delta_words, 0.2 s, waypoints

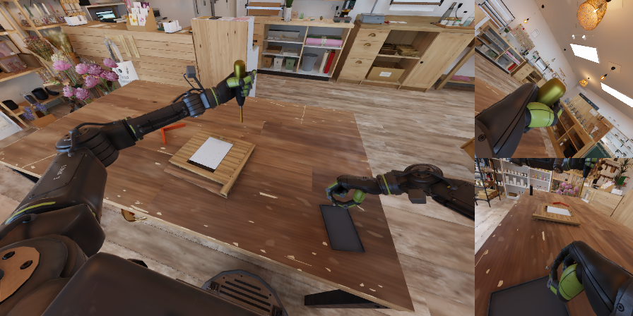R 318 493 255, -39 89 -24, -72 -13 68, 0, tips 18 40 106, 19 52 108, 7 45 62, -10 43 56, -22 42 51. L 67 206 526, 96 -10 -26, -24 22 -95, 0, tips 36 -63 102, 20 -35 72, 5 -34 71, -9 -29 67, -21 -28 66. Base. Head 17 47. Camera 551, 0 73 68, 100 0 0

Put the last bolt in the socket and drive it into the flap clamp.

R left 26 up 16 away 3 tipnear 4 cw 3 tipleft 8 open 1t500504498i501496498m500499501r500500500l501499500 L right 26 up 22 near 39 tipaway 1 cw 7 open 1t498497499i501492483m501489484r498485488l499489480 B500499500 E500500
